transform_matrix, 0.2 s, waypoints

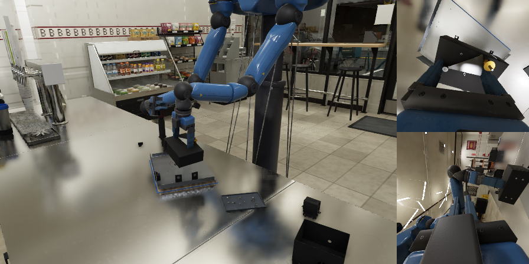R 566 -109 280, 14 96 26, 28 21 -94, 14. L 601 76 168, -7 -18 -98, 0 98 -18, 88. Base. Camera 1241 932 597, -61 -71 -35, -76 65 -3
right matrix: 0.952 0.276 0.136 0.566 -0.198 0.212 0.957 -0.109 0.235 -0.938 0.256 0.280; gripper: 0.014
left matrix: -0.997 -0.001 -0.074 0.601 0.012 0.984 -0.177 0.076 0.073 -0.178 -0.981 0.168; gripper: 0.088
base: 0.000 0.000 0.000

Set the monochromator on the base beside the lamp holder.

right matrix: 0.941 0.312 0.130 0.576 -0.204 0.219 0.954 -0.110 0.269 -0.925 0.269 0.330
left matrix: -0.986 0.160 -0.034 0.606 0.162 0.985 -0.063 0.086 0.024 -0.068 -0.997 0.154; gripper: 0.078
